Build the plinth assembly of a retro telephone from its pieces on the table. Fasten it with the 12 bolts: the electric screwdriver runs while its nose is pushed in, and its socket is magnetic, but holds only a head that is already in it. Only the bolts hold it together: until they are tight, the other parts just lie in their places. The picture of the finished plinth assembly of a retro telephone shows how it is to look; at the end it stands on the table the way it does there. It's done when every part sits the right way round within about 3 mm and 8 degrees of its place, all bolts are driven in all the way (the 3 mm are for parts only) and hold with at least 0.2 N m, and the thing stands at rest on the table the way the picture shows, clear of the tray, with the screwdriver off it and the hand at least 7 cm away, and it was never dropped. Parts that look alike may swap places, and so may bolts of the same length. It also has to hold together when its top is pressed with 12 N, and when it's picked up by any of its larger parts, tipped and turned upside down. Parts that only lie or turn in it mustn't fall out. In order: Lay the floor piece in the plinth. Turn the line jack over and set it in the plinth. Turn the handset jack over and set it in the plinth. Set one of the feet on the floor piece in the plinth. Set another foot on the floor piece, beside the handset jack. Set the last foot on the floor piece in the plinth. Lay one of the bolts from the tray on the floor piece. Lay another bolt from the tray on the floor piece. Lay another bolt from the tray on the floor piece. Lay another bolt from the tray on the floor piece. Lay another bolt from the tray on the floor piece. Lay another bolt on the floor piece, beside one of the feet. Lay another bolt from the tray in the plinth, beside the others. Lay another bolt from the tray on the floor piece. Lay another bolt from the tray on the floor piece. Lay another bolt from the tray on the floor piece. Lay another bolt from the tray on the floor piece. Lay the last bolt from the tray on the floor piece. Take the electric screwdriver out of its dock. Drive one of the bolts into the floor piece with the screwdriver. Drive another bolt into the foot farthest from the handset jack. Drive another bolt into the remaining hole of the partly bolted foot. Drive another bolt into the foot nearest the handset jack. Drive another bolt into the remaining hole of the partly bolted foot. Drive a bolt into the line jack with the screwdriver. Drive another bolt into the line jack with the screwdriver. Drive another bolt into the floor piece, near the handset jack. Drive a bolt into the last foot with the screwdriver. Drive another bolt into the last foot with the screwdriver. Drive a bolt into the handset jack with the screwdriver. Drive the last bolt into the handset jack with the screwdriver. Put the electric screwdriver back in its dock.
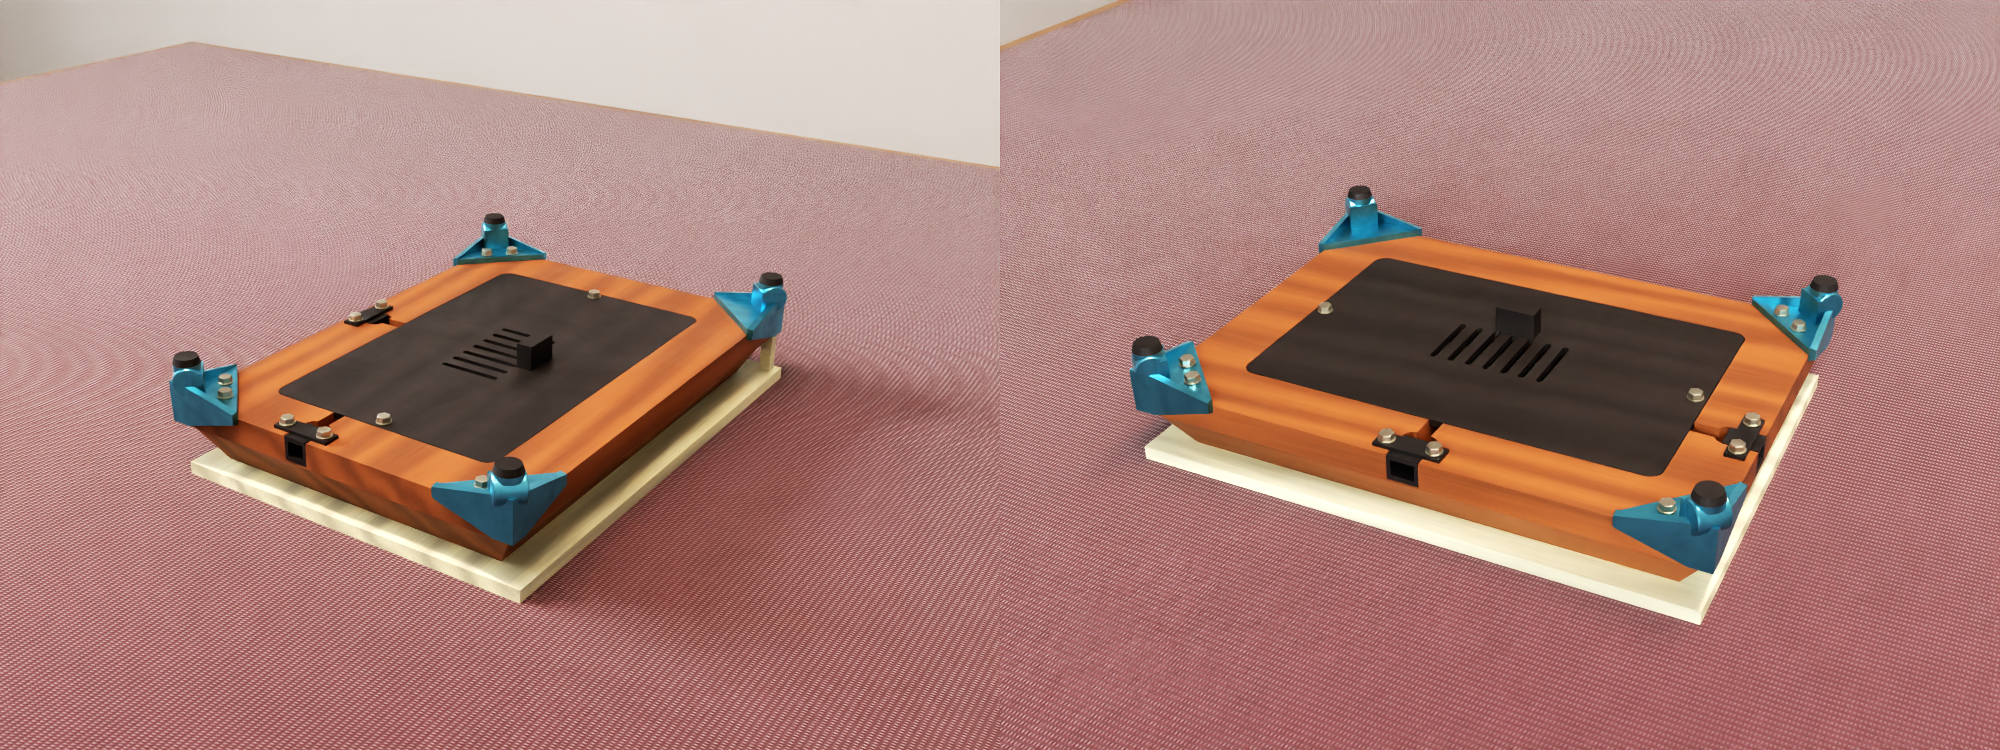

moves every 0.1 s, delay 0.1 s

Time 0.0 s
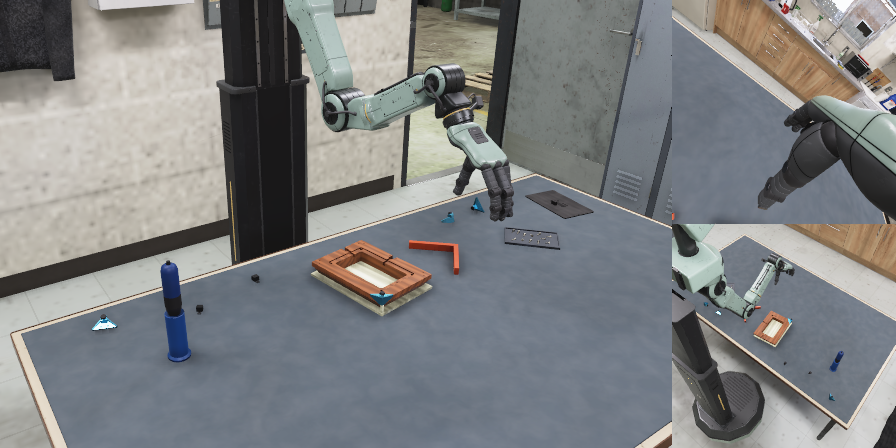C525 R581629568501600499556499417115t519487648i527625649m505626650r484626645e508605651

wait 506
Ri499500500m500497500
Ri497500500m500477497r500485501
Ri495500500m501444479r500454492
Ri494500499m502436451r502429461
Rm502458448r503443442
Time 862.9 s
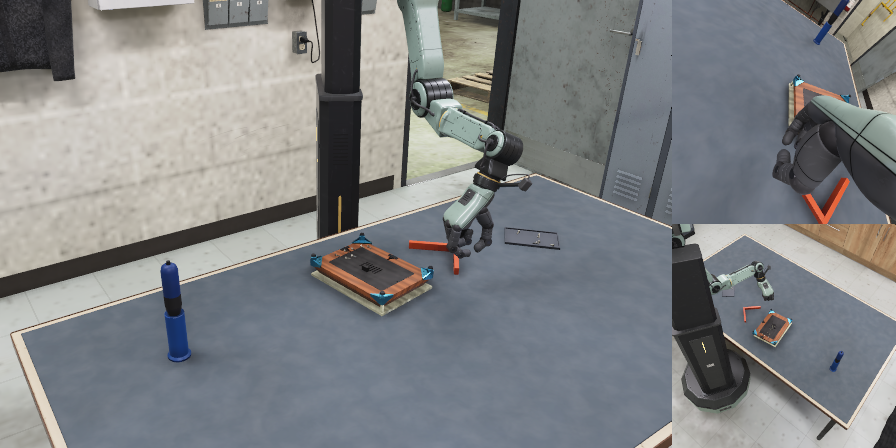C525 R588676591521598500407520469002t522541629i524571631m508552589r486548580e567606686

R545505515503507500500
R539506530502507501500
R530507542502506502500
R523506547502506503500
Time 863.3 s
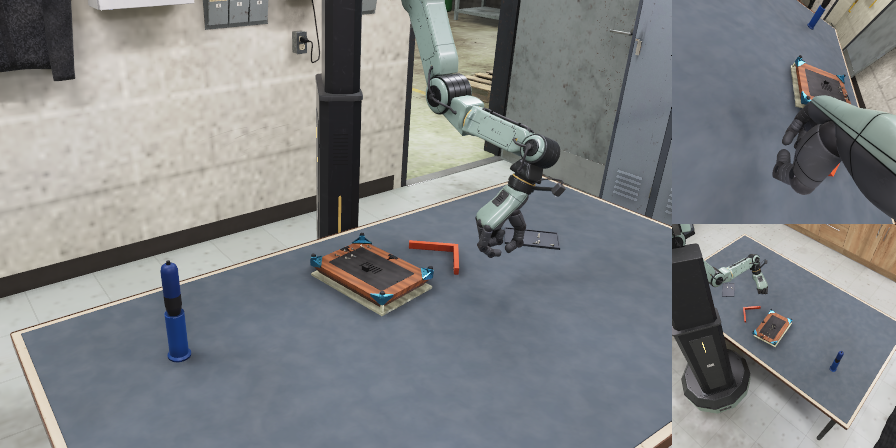C525 R606679599519598501404519480002t522541629i524571631m508552589r486548580e578602681

R517506550502505503500
R514506551501504503500
R512506553501504503500
R512506553501504503500
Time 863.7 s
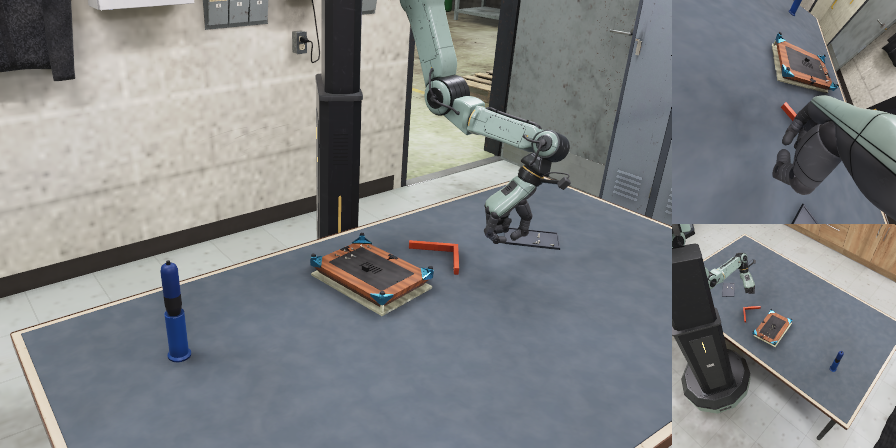C525 R614681621514599501402514488002t522541629i524571631m508552589r486548580e579606692

R512506554501503503500
R513506554500503504500
R514507552500504505500
R517509550500504505500
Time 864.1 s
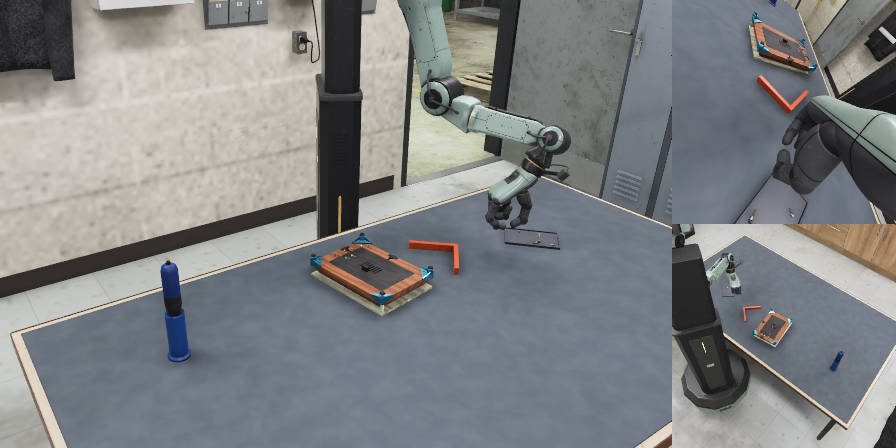C525 R619684645508600499401508493002t522541629i524571631m508552589r486548580e577609703

R523510547499504506500
R527511542498504507500
R526512530498503506500
R521511518498502504500
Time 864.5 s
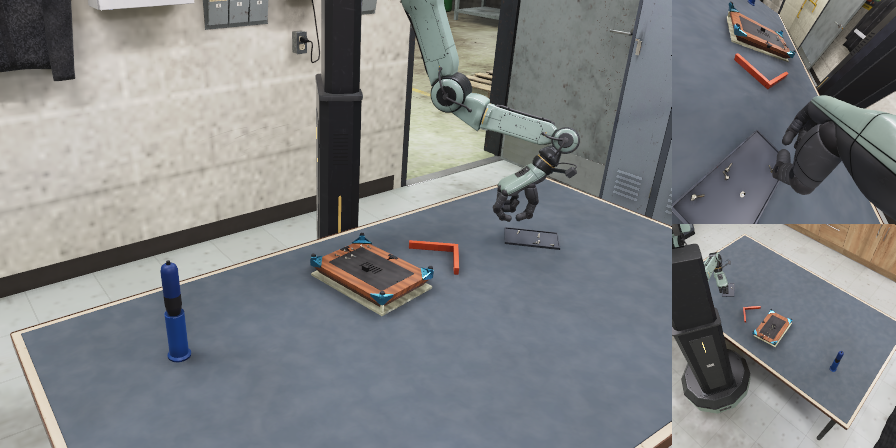C525 R629688664498600495400498499002t522541629i524571631m508552589r486548580e584608707

R512506508
R504502502
R500500500
hold
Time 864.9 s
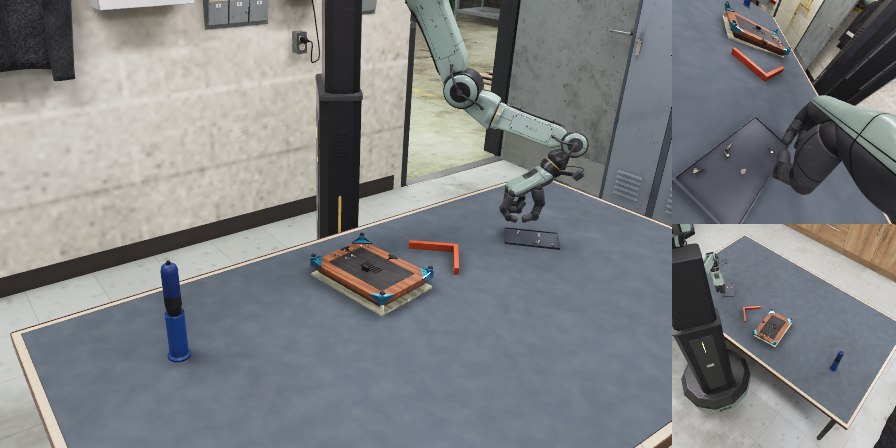C525 R633691667495600494400495501002t522541629i524571631m508552589r486548580e592604706

hold
hold
hold
hold
hold
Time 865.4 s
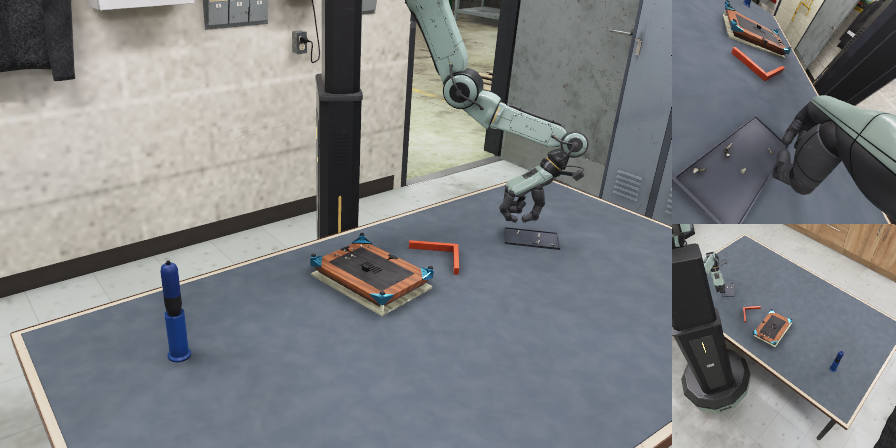C525 R633691667496600494400496501002t522541629i524571631m508552589r486548580e592605706

hold
hold
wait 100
R500501500500501500500
R499503499500503500500
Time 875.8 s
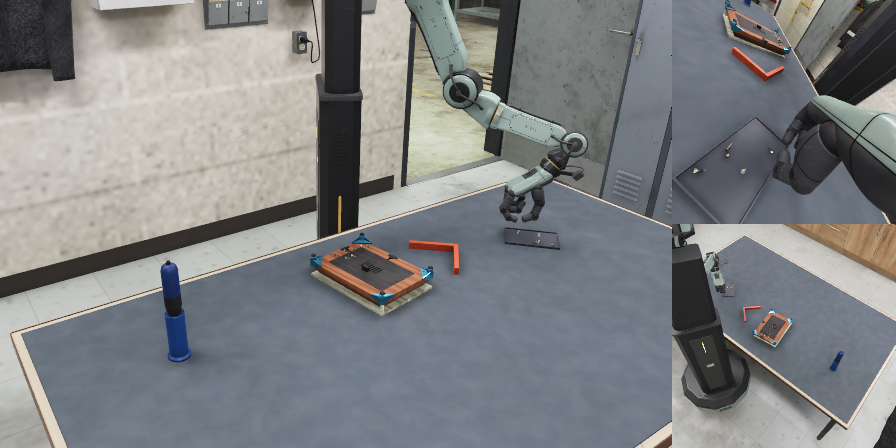C525 R633691667496600494400496501002t522541629i524571631m508552589r486548580e592605706

R499505497500506500500
R499508495500510500500
R499510494500513500500
R500510494500512500500
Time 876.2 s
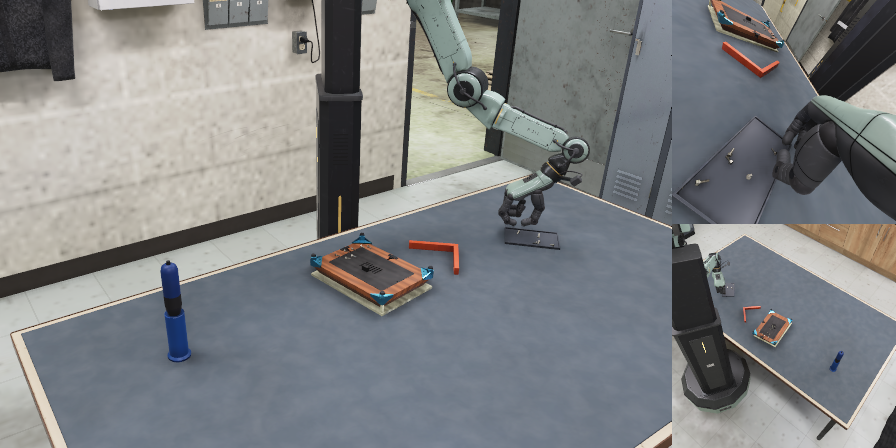C525 R633694666495600495401495513002t522541629i524571631m508552589r486548580e595603703

R500509495501509500500
R500507497501505500500
R500506498500502500500
R500506500
